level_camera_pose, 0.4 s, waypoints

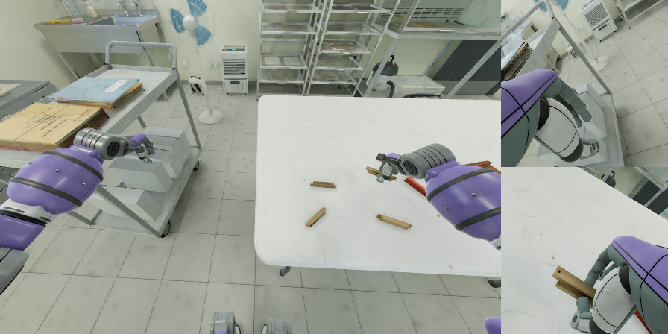R 473 491 370, 2 100 3, 55 -3 83, 6, tips 18 31 107, 18 60 108, 6 45 63, -10 43 56. L -389 468 448, -2 99 13, 14 13 -98, 26, tips 15 -26 125, 20 -67 125, 4 -67 126, -13 -67 122. Base. Head 0 50. Camera 1307, 0 77 64, 100 0 0
R618623342502600503555497583006t500500500i500500500m500500500r500500500 L403617362498599513514513402026t500500500i500500500m500500500r500500500 B500500500 E500500

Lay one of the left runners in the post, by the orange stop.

R618623342502600503555497583000t500505497i501493497m500500501 L403617362498599513514513402025 B500491500
